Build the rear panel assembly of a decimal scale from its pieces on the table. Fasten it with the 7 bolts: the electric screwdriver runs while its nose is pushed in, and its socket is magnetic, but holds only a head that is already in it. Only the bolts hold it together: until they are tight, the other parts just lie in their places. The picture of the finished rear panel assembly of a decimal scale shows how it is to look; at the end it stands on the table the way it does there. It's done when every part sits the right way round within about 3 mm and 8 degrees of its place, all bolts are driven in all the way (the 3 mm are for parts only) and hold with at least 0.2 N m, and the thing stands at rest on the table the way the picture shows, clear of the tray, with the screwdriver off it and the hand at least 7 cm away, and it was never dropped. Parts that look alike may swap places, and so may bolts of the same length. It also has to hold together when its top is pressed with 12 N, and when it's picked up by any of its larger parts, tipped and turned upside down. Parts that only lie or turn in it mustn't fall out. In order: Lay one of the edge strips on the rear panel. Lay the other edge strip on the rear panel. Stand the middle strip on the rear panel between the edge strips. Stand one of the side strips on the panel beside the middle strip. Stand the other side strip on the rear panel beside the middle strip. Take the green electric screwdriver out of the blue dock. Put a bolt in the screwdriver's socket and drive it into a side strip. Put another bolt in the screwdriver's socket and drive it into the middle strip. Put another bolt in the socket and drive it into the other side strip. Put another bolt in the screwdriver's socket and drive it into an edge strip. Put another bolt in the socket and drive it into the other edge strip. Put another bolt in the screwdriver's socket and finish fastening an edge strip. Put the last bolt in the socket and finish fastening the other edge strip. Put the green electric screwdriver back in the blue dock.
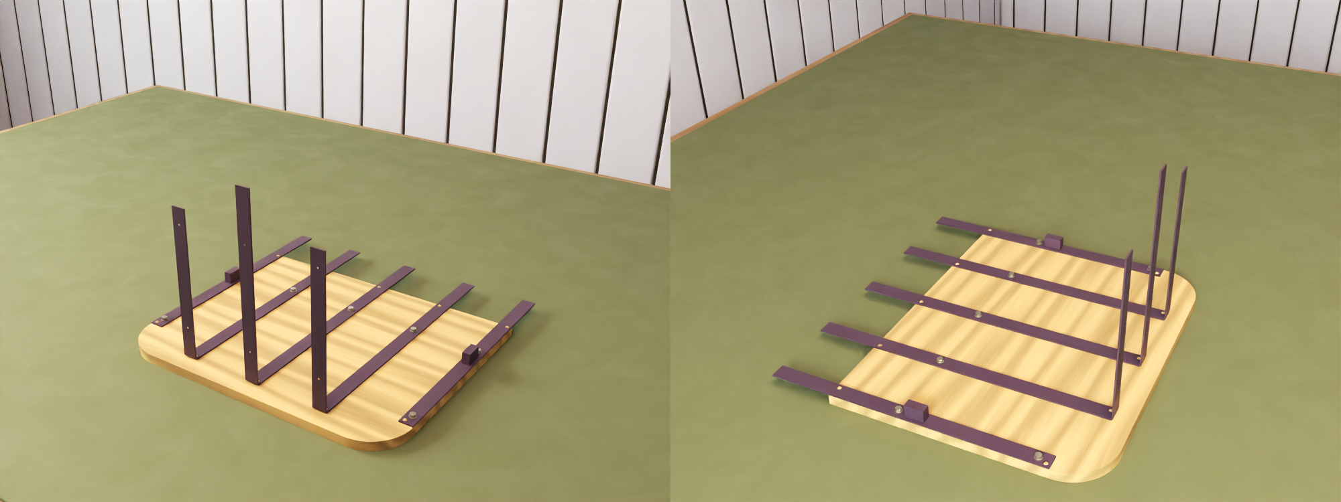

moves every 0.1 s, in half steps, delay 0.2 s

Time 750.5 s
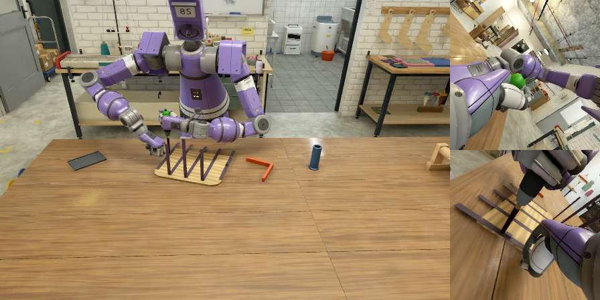C530 R427690558500600500597500476000t518540606i520550607m506544564r490543557e348619605 L431646588449497586585506552000t535435602i520461566m505462566r490465560e544661590

Lm501492494
Lr500491494
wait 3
Lm500492494r499491493
hold
hold
Lm499492493
hold
hold
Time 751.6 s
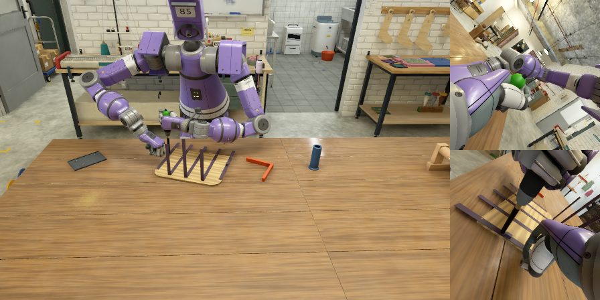C530 R427690558500600500597500476000t518540606i520550607m506544564r490543557e348619605 L431646588449497586586506552000t535435602i520461566m506462566r490465560e544661590

hold
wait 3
L500500500
L501502501
L501504501
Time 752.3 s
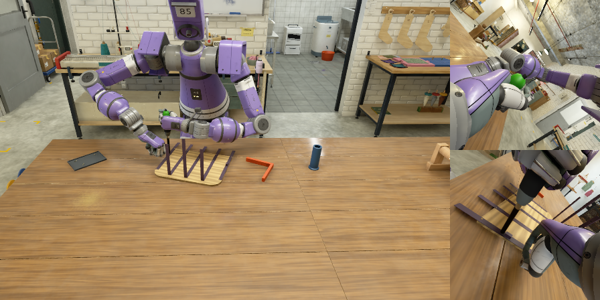C530 R427690558500600500597500476000t518540606i520550607m506544564r490543557e348619605 L431646588449497586585506552000t535435602i520461566m505462566r490465560e544661590

L500506500i502492491
L500506500
L500508500i501492491
Lm500492493
